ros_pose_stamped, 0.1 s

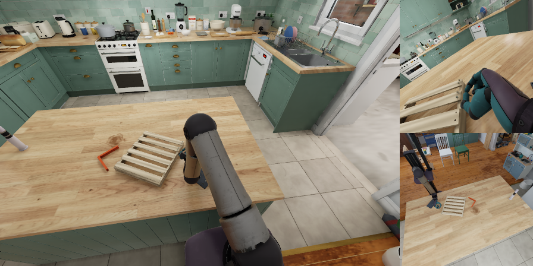R 626 176 55, 67 59 -44, 67 -74 3, 0, tips 18 38 106, 19 53 108, 7 44 69, -10 41 62, -21 40 56. Base. Camera 23 144 807, 70 -9 -71, -13 -99 0
pose: {position: {x: 0.6260, y: 0.1761, z: 0.0546}, orientation: {x: -0.789, y: -0.313, z: -0.498, w: 0.178}}
gripper: {position: 0.0000}
thumb: {thumb_x: 0.0177, thumb_y: 0.0376, thumb_z: 0.1061}
index: {index_x: 0.0189, index_y: 0.0530, index_z: 0.1080}
middle: {middle_x: 0.0068, middle_y: 0.0438, middle_z: 0.0694}
ring: {ring_x: -0.0101, ring_y: 0.0409, ring_z: 0.0621}
little: {little_x: -0.0213, little_y: 0.0401, little_z: 0.0562}
base: {forward: 0.0000, left: 0.0000, turn_left: 0.000}

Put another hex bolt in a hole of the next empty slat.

pose: {position: {x: 0.6215, y: 0.2032, z: 0.0578}, orientation: {x: -0.765, y: -0.202, z: -0.596, w: 0.138}}
thumb: {thumb_x: 0.0177, thumb_y: 0.0389, thumb_z: 0.1050}
index: {index_x: 0.0189, index_y: 0.0516, index_z: 0.1068}
middle: {middle_x: 0.0068, middle_y: 0.0438, middle_z: 0.0693}
ring: {ring_x: -0.0102, ring_y: 0.0411, ring_z: 0.0620}
little: {little_x: -0.0205, little_y: 0.0401, little_z: 0.0567}
